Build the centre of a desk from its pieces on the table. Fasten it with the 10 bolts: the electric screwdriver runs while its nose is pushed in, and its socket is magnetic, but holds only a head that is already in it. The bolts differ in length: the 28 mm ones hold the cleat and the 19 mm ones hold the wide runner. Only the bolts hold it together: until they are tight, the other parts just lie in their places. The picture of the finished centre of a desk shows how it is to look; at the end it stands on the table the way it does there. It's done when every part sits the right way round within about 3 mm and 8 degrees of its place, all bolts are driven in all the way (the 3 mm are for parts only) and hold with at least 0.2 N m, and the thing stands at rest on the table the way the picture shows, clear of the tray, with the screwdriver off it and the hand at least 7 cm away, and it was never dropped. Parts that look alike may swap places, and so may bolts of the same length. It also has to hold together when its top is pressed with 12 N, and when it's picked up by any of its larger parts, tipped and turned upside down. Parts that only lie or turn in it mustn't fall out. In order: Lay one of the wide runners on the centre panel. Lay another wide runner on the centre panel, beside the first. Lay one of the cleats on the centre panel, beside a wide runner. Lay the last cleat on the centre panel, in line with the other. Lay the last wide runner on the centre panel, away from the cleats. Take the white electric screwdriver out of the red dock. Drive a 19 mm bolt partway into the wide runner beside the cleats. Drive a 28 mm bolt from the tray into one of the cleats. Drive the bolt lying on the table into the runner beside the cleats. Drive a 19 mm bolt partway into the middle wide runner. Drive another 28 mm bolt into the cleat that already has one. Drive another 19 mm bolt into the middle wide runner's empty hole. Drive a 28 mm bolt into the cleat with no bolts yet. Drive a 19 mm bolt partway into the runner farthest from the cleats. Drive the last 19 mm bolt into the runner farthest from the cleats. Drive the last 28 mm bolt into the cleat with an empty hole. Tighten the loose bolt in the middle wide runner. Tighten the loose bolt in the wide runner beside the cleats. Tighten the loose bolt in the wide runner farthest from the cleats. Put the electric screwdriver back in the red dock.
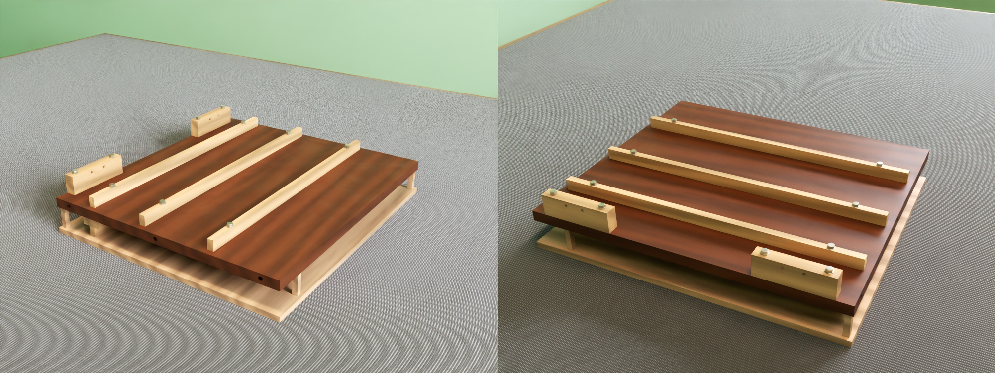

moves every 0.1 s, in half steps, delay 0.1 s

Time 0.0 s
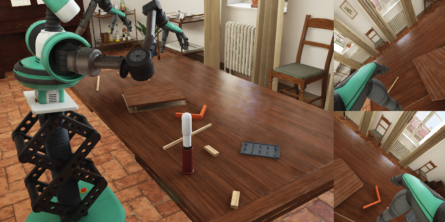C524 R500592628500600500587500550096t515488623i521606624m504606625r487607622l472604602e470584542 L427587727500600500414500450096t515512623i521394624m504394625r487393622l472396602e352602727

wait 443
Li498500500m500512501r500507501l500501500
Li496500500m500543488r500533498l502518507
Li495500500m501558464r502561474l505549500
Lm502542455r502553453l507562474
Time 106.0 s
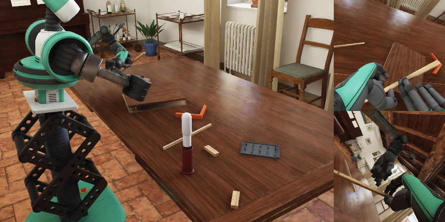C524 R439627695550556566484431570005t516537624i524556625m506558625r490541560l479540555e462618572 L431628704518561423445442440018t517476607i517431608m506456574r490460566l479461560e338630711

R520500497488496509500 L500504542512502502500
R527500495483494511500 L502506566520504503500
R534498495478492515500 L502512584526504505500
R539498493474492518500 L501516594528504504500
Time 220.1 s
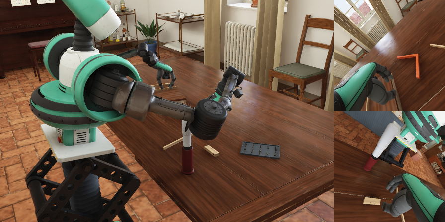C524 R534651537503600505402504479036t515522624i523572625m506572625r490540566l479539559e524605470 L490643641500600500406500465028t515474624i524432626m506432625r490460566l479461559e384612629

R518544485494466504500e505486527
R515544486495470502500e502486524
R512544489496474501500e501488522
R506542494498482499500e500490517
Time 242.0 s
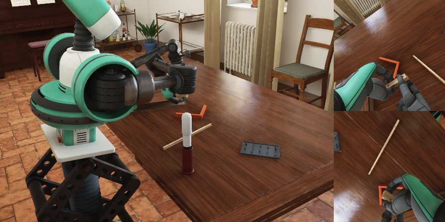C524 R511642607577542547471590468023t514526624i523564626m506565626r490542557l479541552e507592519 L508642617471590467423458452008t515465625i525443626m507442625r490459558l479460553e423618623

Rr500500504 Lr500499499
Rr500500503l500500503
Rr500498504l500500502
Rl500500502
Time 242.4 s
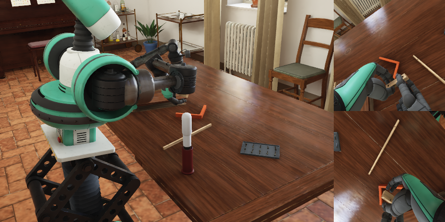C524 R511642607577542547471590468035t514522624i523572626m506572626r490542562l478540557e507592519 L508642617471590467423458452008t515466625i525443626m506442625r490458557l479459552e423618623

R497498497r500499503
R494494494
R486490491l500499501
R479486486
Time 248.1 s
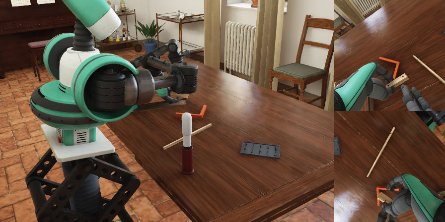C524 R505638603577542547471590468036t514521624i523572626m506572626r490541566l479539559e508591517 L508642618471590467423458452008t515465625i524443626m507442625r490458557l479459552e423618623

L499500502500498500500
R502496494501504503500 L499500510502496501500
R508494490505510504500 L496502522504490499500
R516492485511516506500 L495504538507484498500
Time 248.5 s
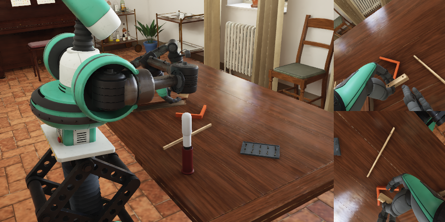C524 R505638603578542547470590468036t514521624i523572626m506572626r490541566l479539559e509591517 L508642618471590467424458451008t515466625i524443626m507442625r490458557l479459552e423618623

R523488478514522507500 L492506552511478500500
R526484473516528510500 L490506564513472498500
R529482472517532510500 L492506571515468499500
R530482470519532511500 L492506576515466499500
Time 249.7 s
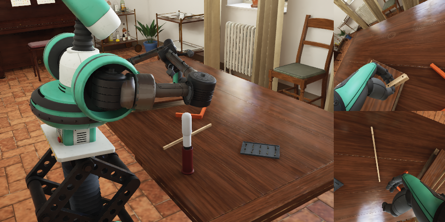C524 R523629584586550511449582528036t514521624i523572626m506572626r490541566l479539559e520595498 L503647660491598481472479406008t515465625i524443626m507442625r490458557l479459552e419613627

R533486467517532510500 L488508564513466498500
R532488469517532510500 L490508564513466498500
R530490468517532510500 L491508567513466498500
R531494466517532510500 L490510562515466499500
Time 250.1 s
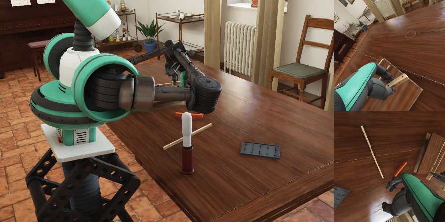C524 R530627577583556498452572550036t514521624i523572626m506572626r490541566l479539559e523597490 L501649674495599488496488401008t515465625i524443626m507442625r490458557l479459552e423612626

R529498466517532510500 L490508558515468501500
R527504465517532510500 L491504554513470500500
R529506466517532510500 L491502548509474499500
R527508465517532510500 L494502534507482498500
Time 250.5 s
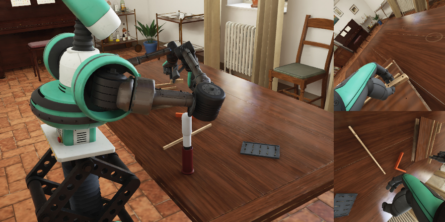C524 R536627570576564487461561569036t514521624i523572626m506572626r490541566l479539559e524599482 L499650687497600497520497402008t515465625i524443626m507442625r490458557l479459552e429609625

R525508464517532510500 L497500520504490499500
R526506463517532512500 L499498510
R527504461517532512500 Lt502490497
R526504463517532510500 L498500499502500501500
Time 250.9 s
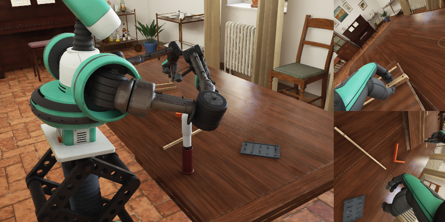C524 R542629562566572479474548584036t514521624i523572626m506572626r490541566l479539559e524603473 L498651693498600499529500404008t515465625i524443626m507442625r490458557l479459552e433606624

R528506463517532510500 Lm499504498
R530506464517532512500 Lt502491497
R531508462517532512500
R529510461515532512500
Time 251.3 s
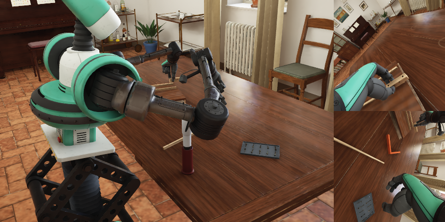C524 R548630554554581475492535593036t514521624i523572626m506572626r490541566l479539559e523605464 L498651693497600500529501404008t515465625i525443626m506442625r490458557l479459552e433606624

R531508462517530510500
R531506462517532510500 Lm500503499
R529506461517532510500
R528508463517532510500
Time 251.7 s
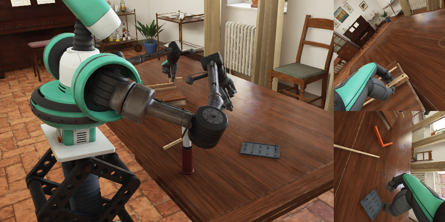C524 R554632546540588475511523597036t514521624i523572626m506572626r490541566l479539559e522607455 L498651693497600500529501404008t516465625i525443626m506443625r490458557l479459552e433606624

R527508465517532512500
R528508463517532512500
R527508461517532510500 Lt501491497
R527508461517532510500
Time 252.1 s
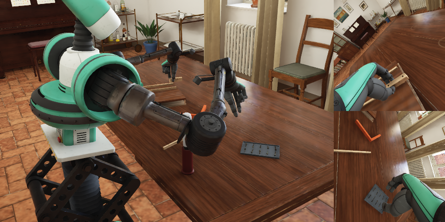C524 R560634537525595479535511593036t514521624i523572626m506572626r490541566l479539559e518608445 L498651693497600500529501404008t516465624i525443626m506442625r490458557l479459552e433606624

R527508461517532512500
R529508459517532512500 Lt501491498
R529508459517532510500
R527508459517532510500
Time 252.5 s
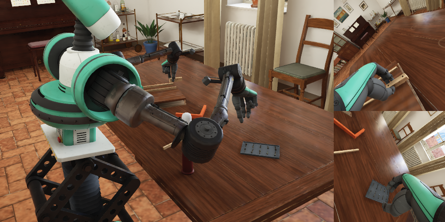C524 R565636530514598486553505585036t514521624i523572626m506572626r490541566l479539559e516609440 L498651693497600500529501404008t515465624i525443626m506442625r490458557l479459552e433606624

R526510458515530512500 Lm500504498
R524510462514528509500
R522508469512524508500
R514506479511516506500
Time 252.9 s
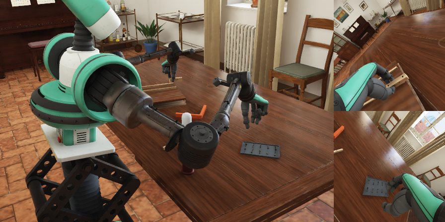C524 R570638522504600496570500571036t514521624i523572626m506572626r490541566l479539559e513608433 L498651693497600500529501404008t515465625i524443626m506442625r490458557l479459552e433606624

R508502488507510505500
hold
hold
hold
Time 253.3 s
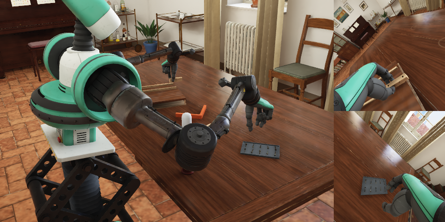C524 R572639519500600501576499565036t514521624i523572626m506572626r490541566l479539559e511608431 L498651693497600500529501404008t515465625i524443626m506442625r490458557l479459552e433606624

R500500500
hold
B500501500
B499509500
B499521500
B498534500
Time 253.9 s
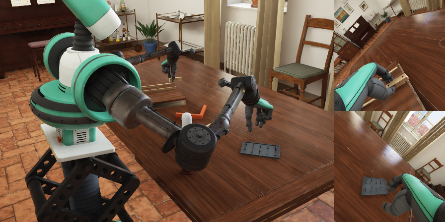C524 R571640520500600501576499565036t514521624i523572626m506572626r490541566l479539559e511608432 L497650694497600501529502404008t515465625i524443626m506442625r490458557l479459552e432606625

B497544501
B496550501
B497549500
B497544500
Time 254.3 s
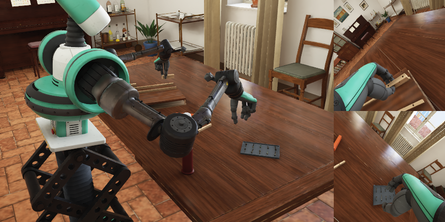C524 R560639537500600501576500565036t514521624i523572626m506572626r490541566l479539559e501608447 L485651711497600500529501404008t515465625i524443626m506442625r490458557l479459552e422606639

L504496495 B498535500
B499522500
hold
L505496493
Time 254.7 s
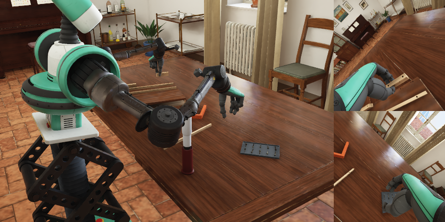C524 R553639548500600500576500565036t514521624i523572626m506572626r490541566l479539559e493608459 L478651722498600500529500404008t515465625i524443626m506442625r490458557l479459552e414606651

hold
hold
hold
hold
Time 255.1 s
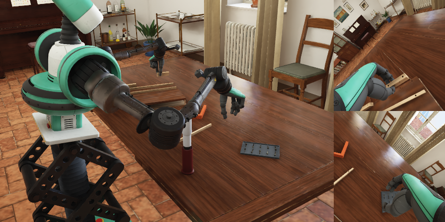C524 R553639547500600501576499565036t514521624i523572626m506572626r490541566l479539559e493608459 L479651721497600500529501404008t515465625i524443626m506442625r490458557l479459552e414606652

Lt502490497
hold
hold
hold
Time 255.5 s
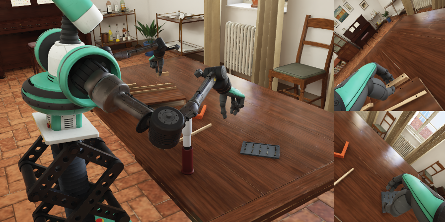C524 R553639547500600501576499565036t514521624i523572626m506572626r490541566l479539559e493608459 L479651721497600500529501404008t515465625i525443626m506442625r490458557l479459552e414606652

hold
hold
hold
hold
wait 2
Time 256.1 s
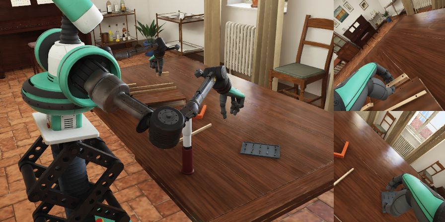C524 R553639547500600501576499565036t514521624i523572626m506572626r490541566l479539559e493608459 L479651721497600500529501404008t515465625i525443626m506442625r490458557l479459552e414606652

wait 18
Lt501491497
hold
hold
L500500500
L502506501
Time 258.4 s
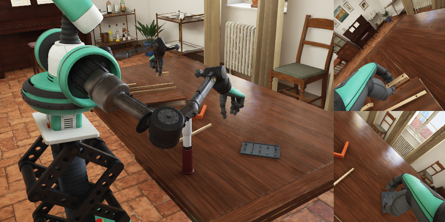C524 R553639547500600501576499565036t514521624i523572626m506572626r490541566l479539559e493608459 L479651721497600500529501404008t515465624i524443626m506442625r490458557l479459552e414606652

L504514501
L506522502501500498500
L505526504
L501532503501502498500
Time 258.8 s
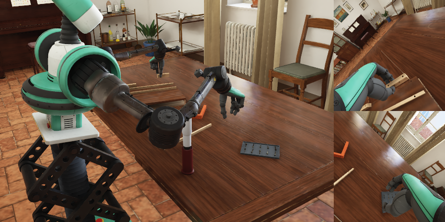C524 R553639547500600501576499565036t514521624i523572626m506572626r490541566l479539559e493608459 L480653721498600500529501404008t515465624i524443626m506442625r490458557l479459552e415606651

L502532501
L503524499
L504512499
hold
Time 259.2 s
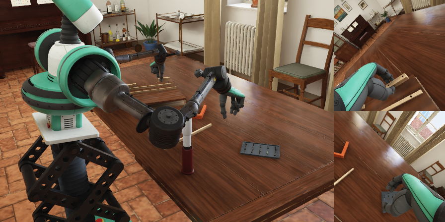C524 R553639547500600501576499565036t514521624i523572626m506572626r490541566l479539559e493608459 L480660721499600500528501404008t515465624i524443626m506442625r490458557l479459552e416608649

L500500500
hold
hold
hold
hold
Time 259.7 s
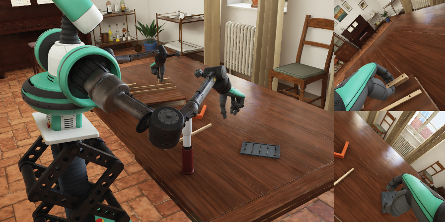C524 R553639547500600501576499565036t514521624i523572626m506572626r490541566l479539559e493608459 L481661721499600501528501404008t515465624i524443626m506442625r490458557l479459552e417608649

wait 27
L500500500
L499504497503498499500
L499508497
L499510497
L499510497502500501500
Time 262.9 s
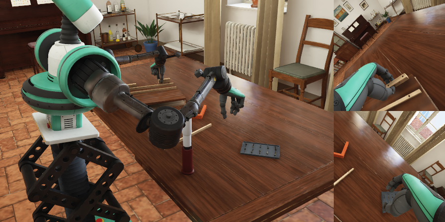C524 R553639547500600501576499565036t514521624i523572626m506572626r490541566l479539559e493608459 L481662721499600502529502404008t515465624i524443626m506442625r490458557l479459552e416609649

L499508497
L498506499
hold
L500498500
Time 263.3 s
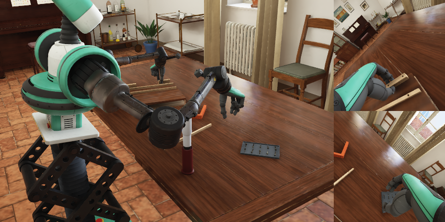C524 R553639547500600501576499565036t514521624i523572626m506572626r490541566l479539559e493608459 L481663721499600503529503404007t515464624i524443626m506442625r490458557l479459552e416610649

Lt500494498i499505498
hold
hold
Li499505499
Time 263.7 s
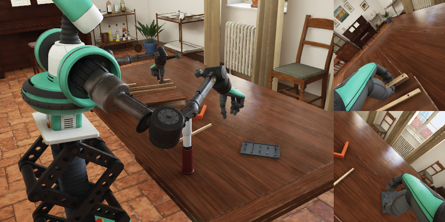C524 R553639547500600501576499565036t514521624i523572626m506572626r490540566l479539559e493608459 L481663721499600502529503404005t515464624i524444625m506443625r490458557l479459552e416610649

Li499504499m500502499
hold
Lt501493498
hold
